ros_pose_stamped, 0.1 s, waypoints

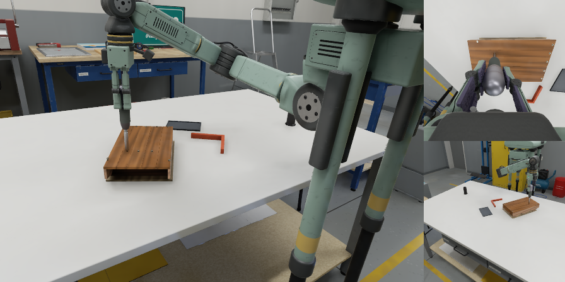R 615 348 223, 0 1 -100, 87 -49 -1, 33. Base. Camera -174 598 460, 75 -53 -40, -56 -83 5
pose: {position: {x: 0.6146, y: 0.3483, z: 0.2232}, orientation: {x: -0.862, y: -0.507, z: -0.001, w: 0.005}}
gripper: {position: 0.0332}
base: {forward: 0.0000, left: 0.0000, turn_left: 0.000}

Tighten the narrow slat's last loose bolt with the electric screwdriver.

pose: {position: {x: 0.6148, y: 0.3486, z: 0.2208}, orientation: {x: -0.862, y: -0.507, z: -0.002, w: 0.002}}
gripper: {position: 0.0149}
base: {forward: 0.0000, left: 0.0002, turn_left: 0.000}
